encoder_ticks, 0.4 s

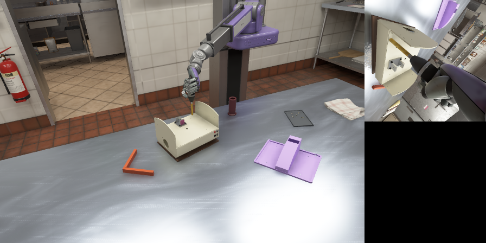R joints 54 80 182 60 -21 -159, 579 -679 219, 27 -94 -22, 91 33 -27, 0, tips 36 65 102, 19 31 76, 6 29 74, -8 26 69, -19 29 64. Torso joints 682. Base. Camera 1546 -1002 711, -80 26 -53, 35 93 -6
2667,2959,182,2726,1812,236,0,36,65,102,19,31,76,6,29,74,-8,26,69,-19,29,64,682,0,0,2048

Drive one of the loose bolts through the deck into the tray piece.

2666,2955,182,2744,1817,215,0,33,73,97,20,30,52,6,29,71,-8,29,52,-15,30,63,682,0,0,2048
